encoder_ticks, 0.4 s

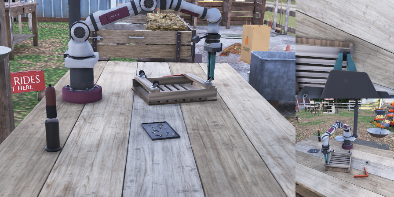R joints -4 61 46 -27 86 -39, 556 29 112, 1 -3 -100, 31 -95 3, 10. Camera 271 -1607 475, 1 96 -28, 100 0 2
2004,2746,2567,1738,3027,1607,10

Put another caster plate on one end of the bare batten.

2009,2746,2578,1753,3009,1610,6
